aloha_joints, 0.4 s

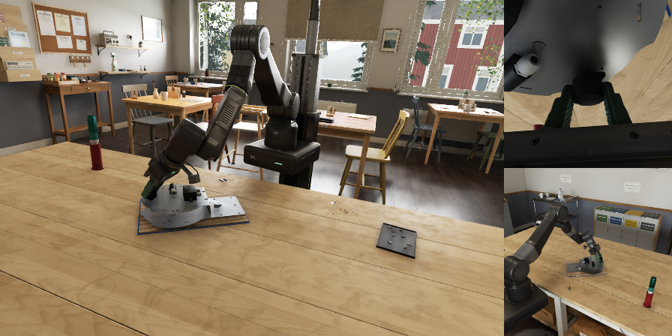R joints -8 64 68 -45 53 114, 723 -78 842, 14 -55 -82, 97 24 0, 34. Torso joints 463. Base. Camera 1258 608 1227, -80 -50 -34, -55 84 5
[-0.142, 1.125, 1.192, -0.787, 0.919, 1.994, 0.31, 0.463, 0.000, 0.000, 0.000]

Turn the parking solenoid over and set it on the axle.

[-0.143, 1.136, 1.190, -0.795, 0.908, 1.996, 0.00, 0.463, 0.000, 0.000, 0.000]
